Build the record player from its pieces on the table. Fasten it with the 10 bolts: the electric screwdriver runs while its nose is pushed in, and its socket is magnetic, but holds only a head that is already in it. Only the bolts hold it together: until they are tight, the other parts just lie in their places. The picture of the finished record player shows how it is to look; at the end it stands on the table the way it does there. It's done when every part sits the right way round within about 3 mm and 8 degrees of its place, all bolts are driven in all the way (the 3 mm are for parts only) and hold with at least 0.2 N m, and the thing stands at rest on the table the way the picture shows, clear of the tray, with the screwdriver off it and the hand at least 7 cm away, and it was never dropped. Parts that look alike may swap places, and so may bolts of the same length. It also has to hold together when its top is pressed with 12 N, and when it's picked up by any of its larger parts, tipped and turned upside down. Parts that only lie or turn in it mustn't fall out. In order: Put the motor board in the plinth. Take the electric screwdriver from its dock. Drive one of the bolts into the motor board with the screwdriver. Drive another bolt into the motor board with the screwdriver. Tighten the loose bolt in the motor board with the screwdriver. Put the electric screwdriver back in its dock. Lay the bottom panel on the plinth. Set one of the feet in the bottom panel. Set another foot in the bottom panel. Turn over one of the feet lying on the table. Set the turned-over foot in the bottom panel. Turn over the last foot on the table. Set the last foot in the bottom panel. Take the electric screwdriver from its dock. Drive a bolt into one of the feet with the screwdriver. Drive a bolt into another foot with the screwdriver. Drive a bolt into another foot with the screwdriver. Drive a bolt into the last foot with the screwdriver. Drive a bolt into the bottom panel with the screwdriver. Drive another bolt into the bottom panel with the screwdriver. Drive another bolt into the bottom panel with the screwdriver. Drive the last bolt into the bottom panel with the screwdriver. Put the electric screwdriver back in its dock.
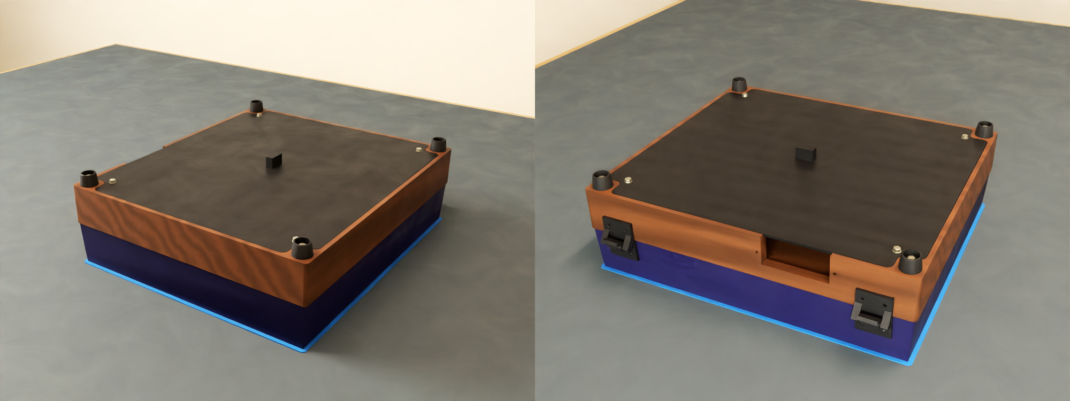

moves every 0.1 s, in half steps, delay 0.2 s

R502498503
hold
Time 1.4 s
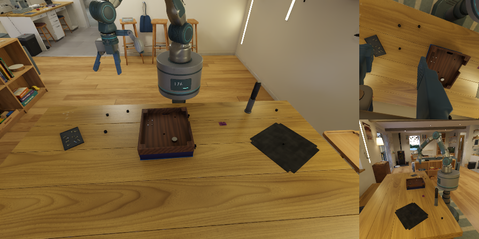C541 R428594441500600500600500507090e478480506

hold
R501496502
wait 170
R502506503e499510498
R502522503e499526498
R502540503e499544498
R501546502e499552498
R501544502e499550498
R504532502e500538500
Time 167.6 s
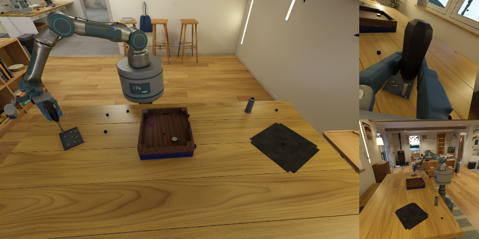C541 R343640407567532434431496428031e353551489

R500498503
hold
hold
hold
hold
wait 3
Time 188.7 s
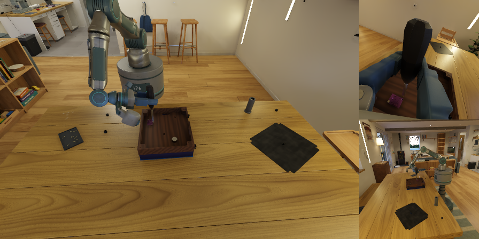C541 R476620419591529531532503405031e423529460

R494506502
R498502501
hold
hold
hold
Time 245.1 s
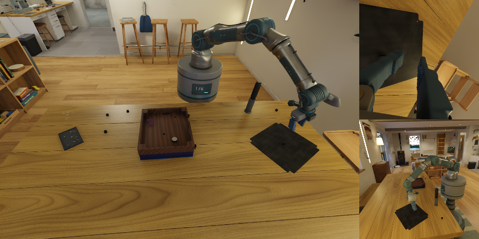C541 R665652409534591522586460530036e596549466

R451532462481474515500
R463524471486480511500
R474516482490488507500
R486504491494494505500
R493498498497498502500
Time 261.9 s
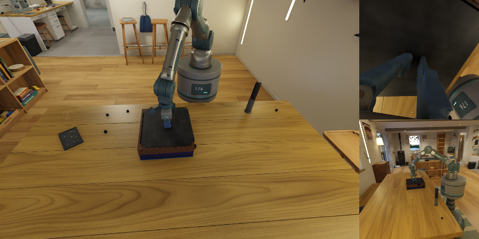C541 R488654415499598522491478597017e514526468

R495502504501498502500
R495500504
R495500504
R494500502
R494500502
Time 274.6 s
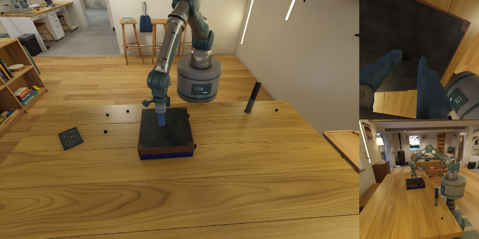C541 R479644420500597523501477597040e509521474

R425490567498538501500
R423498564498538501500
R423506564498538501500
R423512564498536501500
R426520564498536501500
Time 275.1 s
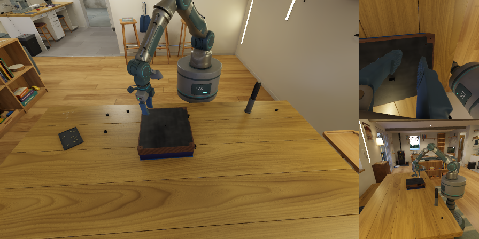C541 R459642436507598520533479592040e497518484

R425526563498536501500
R427534563501536502500
R431540561501536502500
R434546558500534503500
R433550557498534501500
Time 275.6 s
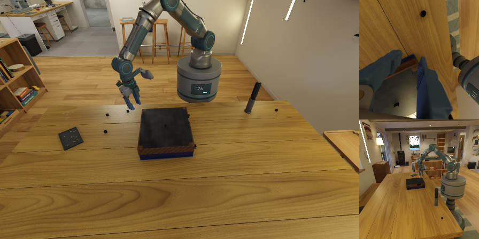C541 R440649452513598516561480577040e482523492

R438548550498530501500
R446544544500526503500
R462532532500518503500
R479520521500512503500
R491508512
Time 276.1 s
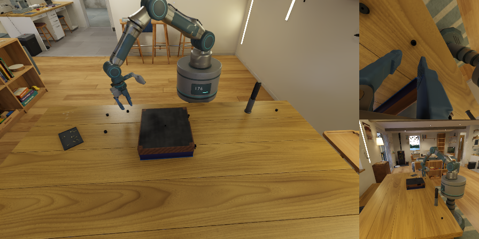C541 R425661464516598512578480559040e472532497

hold
hold
hold
hold
hold
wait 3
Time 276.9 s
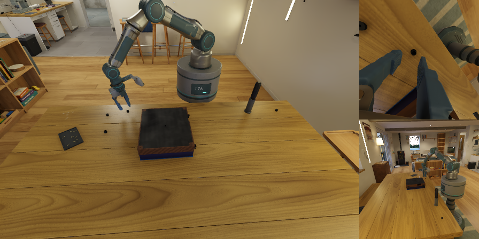C541 R422664467515598511582481555040e469534498

R501498502500500500482
R500506503
R498516507
R497528510
R496536511499500498500
R498536507
R501532504
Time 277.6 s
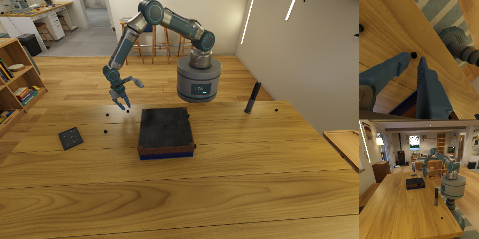C541 R421669468516598511581481555022e467538498

R503522500
R503514500
hold
R501500502
hold
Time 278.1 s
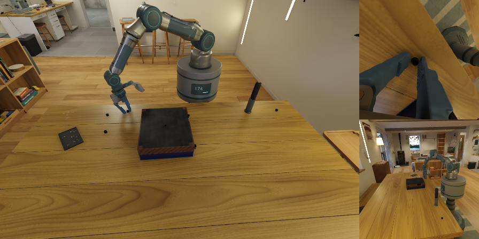C541 R421675468516598511581481555022e465542497

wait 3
R502498503
R502502503
R503502500
R503504500
R501498502
hold
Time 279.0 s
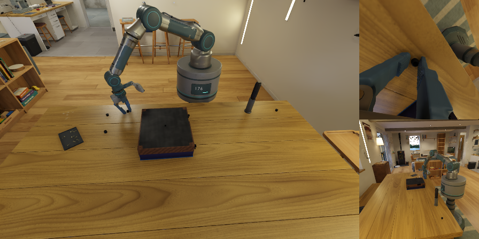C541 R421676468516598510581481555022e465543497

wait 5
R503498500500500500489
hold
R502498499
hold
hold
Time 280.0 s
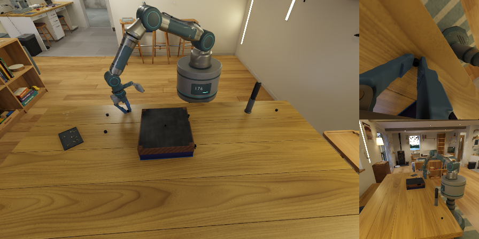C541 R421676468516598511581481555014e465543497

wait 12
R503488500
R504476499
R512456496500496500500
R521440489500490500500
R537426476500484500500
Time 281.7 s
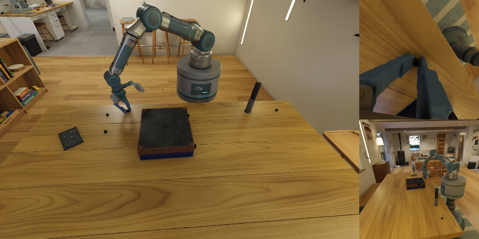C541 R421673467516598511581481555014e467540497

R553420464500478500500
R565422460500472500500
R571430458502470499500
R576442454502468499500
R578452448500466500500
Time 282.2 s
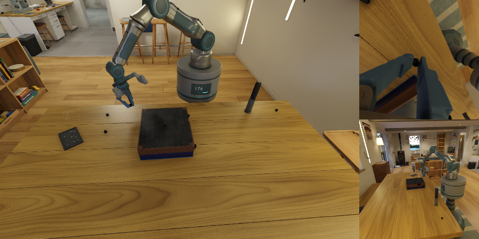C541 R431657460513598513572481567014e477527495

R578466448499466498500
R572476452499470498500
R555488463499476498500
R537494476500484500500
R518498491
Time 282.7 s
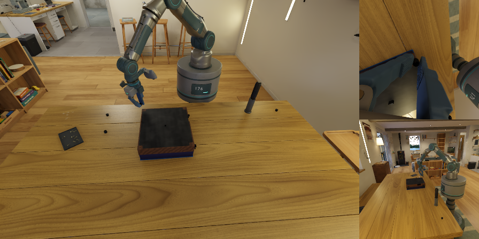C541 R452646446509598517548481586014e493517488

hold
R501498502499500498500
hold
hold
hold
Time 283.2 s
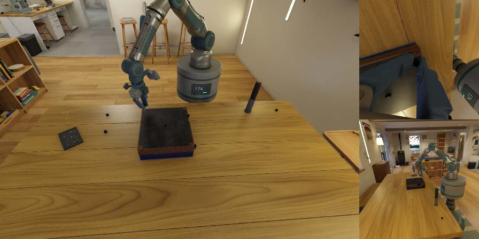C541 R455646444509598517543481588014e494518487

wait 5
R501502504
R497508510
R493520513
R490528513
R493526510
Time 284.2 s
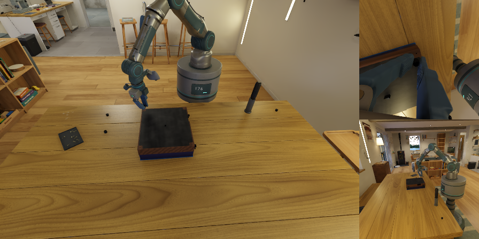C541 R454648445509598517543481588014e493518487

R498518507
R501506504
hold
hold
hold
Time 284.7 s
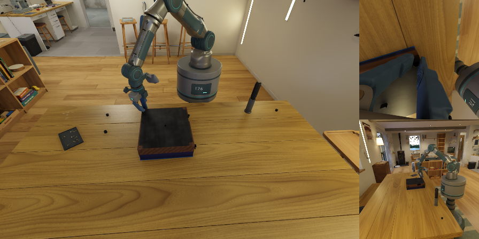C541 R453653447509598517543481588014e491521486

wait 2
R501500502
R501502502
R501504502
R501504502
R501504502
R501504502
R501498502
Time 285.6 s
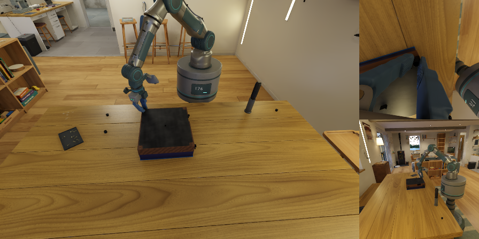C541 R453654447509598517543481588014e490522486

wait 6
R504498505
hold
hold
hold
hold
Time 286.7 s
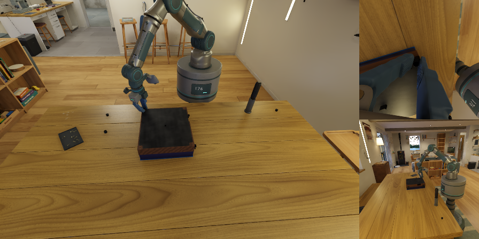C541 R453654447509598517543481588014e490522486

hold
hold
R502498503500500500514
R502498503500500500508
hold
R501498502
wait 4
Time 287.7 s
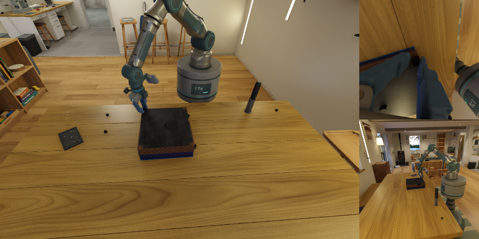C541 R453654447509598517543481588022e490522486

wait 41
R502496503
R504494505
R504490505
R502482503
R500472503498504501518
R497464500500510503500
R489462496500518503500
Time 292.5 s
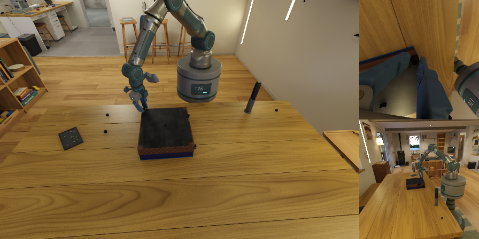C541 R453651447509598517544481588026e491520487

R483468491499526506500
R476476488499534506500
R476484488498538507500
R476488488498538507500
R476488488498538507500
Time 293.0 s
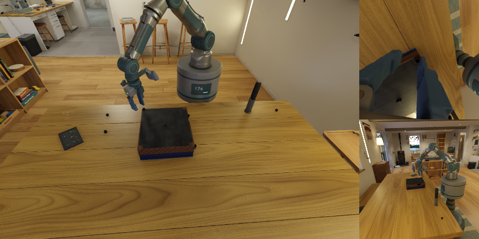C541 R449645445508599515562483577040e492518489

R475488487499538506500
R474488489498540504500
R476490488496540505500
R476492488496538505500
R475494487496538505500
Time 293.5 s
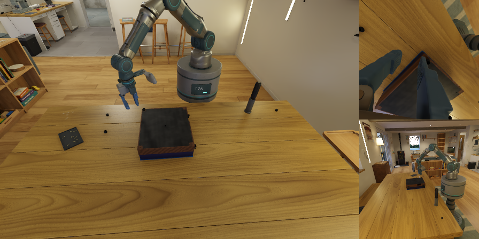C541 R442643441508599511585488551040e489519489

R475496487496538505500
R475496487496538505500
R475496487498538504500
R473498488498540504500
R473500488495540504500
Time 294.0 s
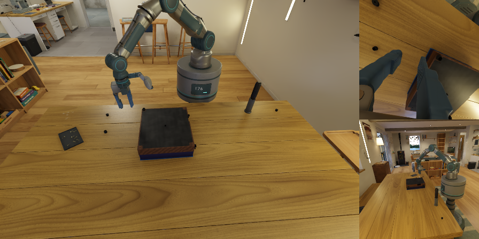C541 R434642437506600506599493515040e486523489

R475500487495538504500
R473500485497538502500
R475502487497538502500
R473502488497540502500
R475502487495540504500
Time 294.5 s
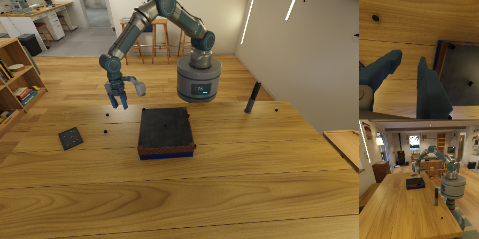C541 R428643433505600502599495484040e483526488

R475504487494538502500
R475506487496538501500
R475508487496538501500
R476508485496538501500
R476510488496538501500
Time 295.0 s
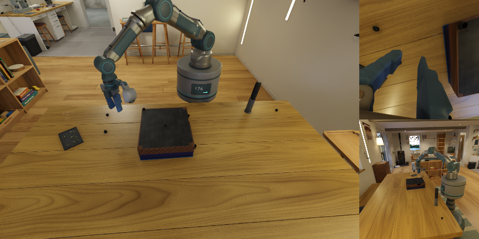C541 R421645430504600497587495451040e479531488

R473510488496540501500
R475512487496540501500
R475512487496538501500
R475512487494538499500
R473514488494538499500
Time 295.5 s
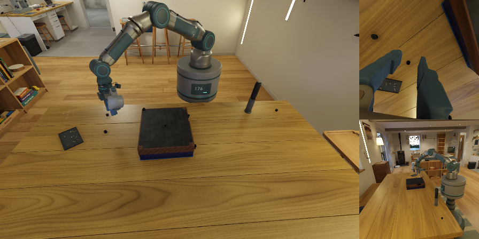C541 R413648425502600493562493422040e475539486

R473516488494540499500
R475518487494538499500
R475518487494538499500
R475520487494538499500
R473522488494540499500
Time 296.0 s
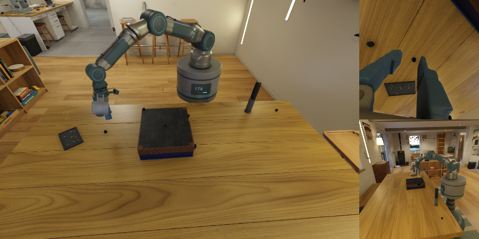C541 R406653421500599488531488406040e471548485

R473522488493538498500
R475522487493538498500
R476524488493536498500
R477522490493534498500
R480518493494528499500
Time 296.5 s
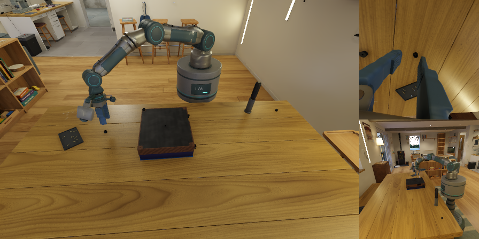C541 R399660418498599484497484401040e468558484

R488514494497520500500
R496508498497512500500
hold
hold
hold
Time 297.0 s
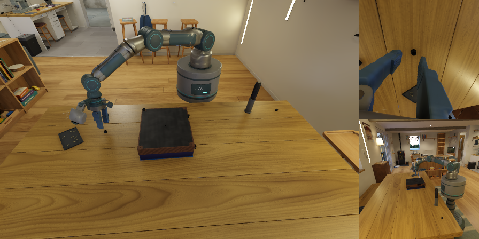C541 R395664416497598481480481404040e466564484

hold
R501496502
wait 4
R504498502500500500482
R507506502
R511516501
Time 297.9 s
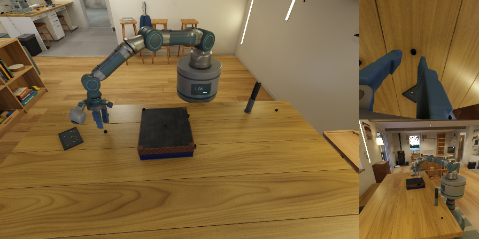C541 R395664416497598481481481404040e466564484

R513528500
R512534499
R507534500
R504528502
R502520503
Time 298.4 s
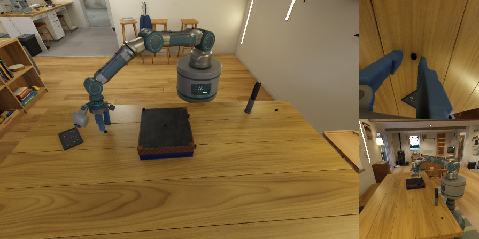C541 R397671416497598481481481404023e466568483

R504512502
hold
R502498503501498502500
hold
hold
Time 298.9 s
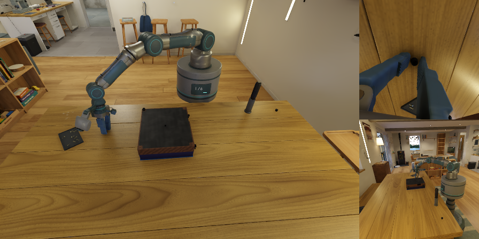C541 R397675415497598481481481404022e466570483

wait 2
R504498502
R504500502
R504502502
R504502502
R501502502
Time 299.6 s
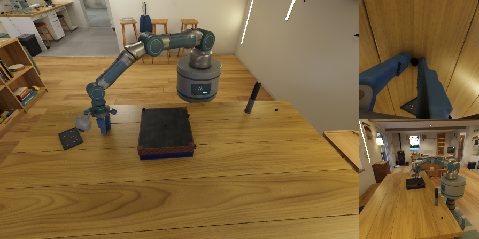C541 R397675416496598482482482403022e466571483

R501504502
R502496503
hold
hold
hold
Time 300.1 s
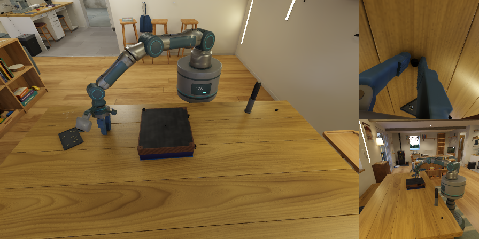C541 R398676416497598482482482403022e466572483

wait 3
R502496503500500500489
R502498503
hold
R502498503
hold
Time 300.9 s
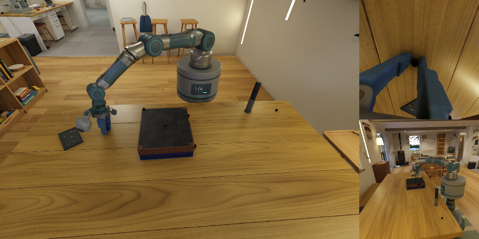C541 R398676416497598482482482403014e466571483

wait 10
R502496503
R502488503
R506476501498502501500
R515462493498504501500
R529452485500506500500
R547450472500510500500
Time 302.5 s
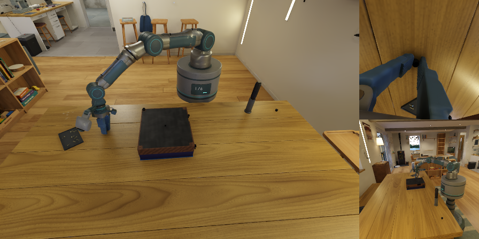C541 R398675416496598482481481404014e466569483

R559450462500514500500
R570452454500518500500
R575454450502520499500
R579456449502520499500
R579458449500518500500
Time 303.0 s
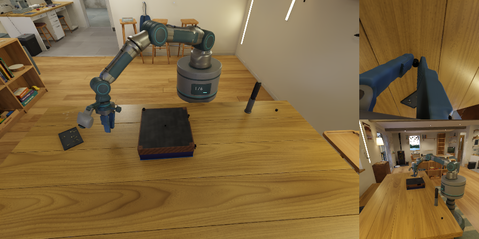C541 R411662406494598482469481407014e476553477

R581462445500518500500
R583466444499520498500
R585470443499520498500
R585472443500520500500
R583472441500520500500
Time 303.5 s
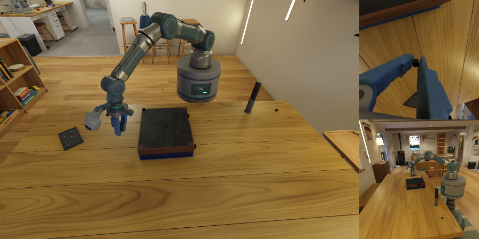C541 R430654393491598484455481413014e487546472

R580476444500520500500
R574480451500518500500
R564484459500514500500
R548488471498510501500
R531490484497506500500
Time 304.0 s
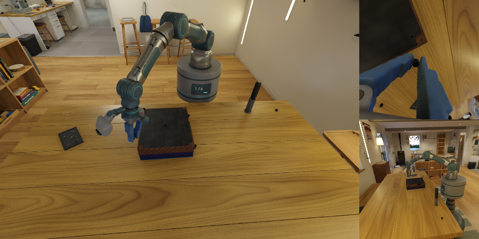C541 R452648377488598486439482423014e501545463

R515492496
hold
R501498502500500500500
hold
hold
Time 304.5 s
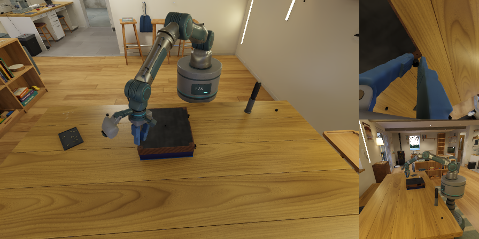C541 R457647374488598485436481426014e503544462

R502496503
hold
hold
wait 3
R502502499
R504508495
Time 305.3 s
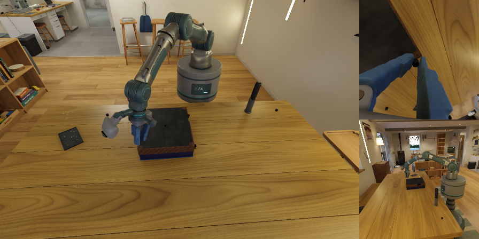C541 R457647374488598485436481426014e503544462

R507518490
R509524488
R506522491
R502512496
R501504502
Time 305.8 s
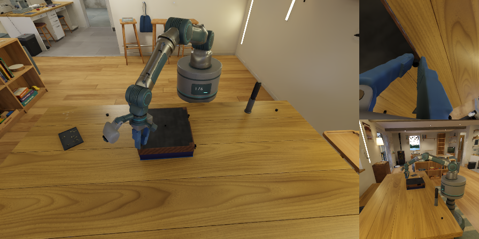C541 R458651371488598486436481425014e503549460

hold
hold
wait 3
R501500502
hold
R502502503
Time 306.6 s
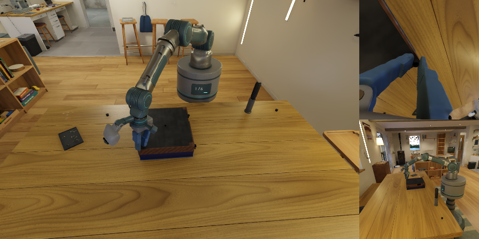C541 R458653371488598485436481426014e503551460

R502500503
R502502503
R502502503
hold
R502496503
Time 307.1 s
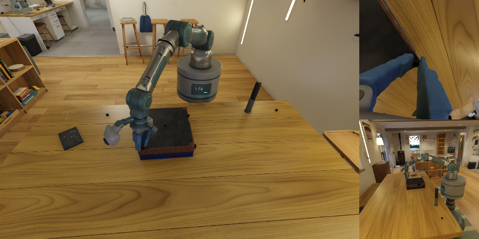C541 R458654371488598486436481426014e503551460

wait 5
R501496502500500500515
R501496502500502500507
hold
hold
hold
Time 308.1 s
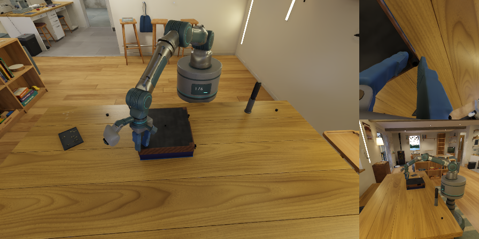C541 R457654371488598486435481426029e503551460

hold
hold
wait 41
R500496500
R498492501
R500484503
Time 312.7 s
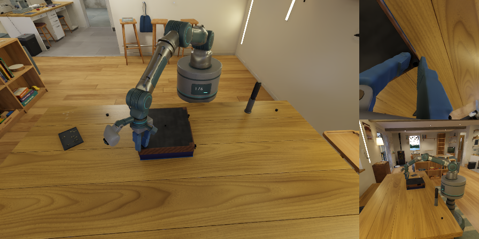C541 R458654371488598486435481426021e503551460

R496472508500500500518
R489462519500502500500
R476458534500506500500
R462460552500510500500
R449464569500512500500
